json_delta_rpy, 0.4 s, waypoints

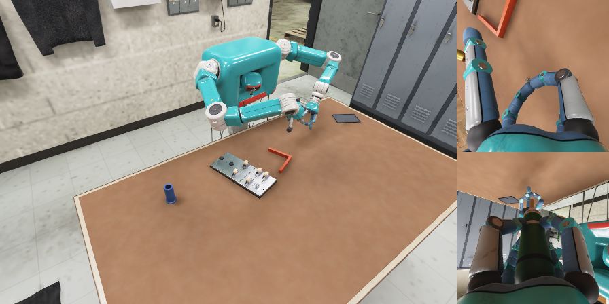R 468 -46 246, -23 73 -64, -89 10 44, 28, tips 0 -21 121, 22 0 122, 0 20 123, -19 0 122. L 415 116 94, 16 -62 -77, -99 -8 -14, 0, tips 0 5 111, 85 0 118, 0 -6 111, -84 0 118. Base. Camera 1071 -954 895, -60 48 -65, 63 78 0

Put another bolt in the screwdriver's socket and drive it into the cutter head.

{"right": {"position": {"x": -0.2, "y": -0.3, "z": 1.8}, "rotation": {"roll": 1.9, "pitch": -9.6, "yaw": 8.2}, "grip": 0.10, "thumb": {"thumb_x": 0.0, "thumb_y": 30.0, "thumb_z": -20.4}, "index": {"index_x": -43.0, "index_y": -2.0, "index_z": -38.1}, "middle": {"middle_x": 2.0, "middle_y": -42.9, "middle_z": -38.0}, "ring": {"ring_x": 41.0, "ring_y": -2.0, "ring_z": -36.2}}, "left": {"position": {"x": 17.3, "y": -33.5, "z": 28.6}, "thumb": {"thumb_x": 0.0, "thumb_y": -5.8, "thumb_z": -5.2}, "index": {"index_x": 0.2, "index_y": 0.0, "index_z": 0.0}, "middle": {"middle_x": 0.0, "middle_y": 10.0, "middle_z": -7.2}, "ring": {"ring_x": -1.8, "ring_y": 0.0, "ring_z": -1.2}}}
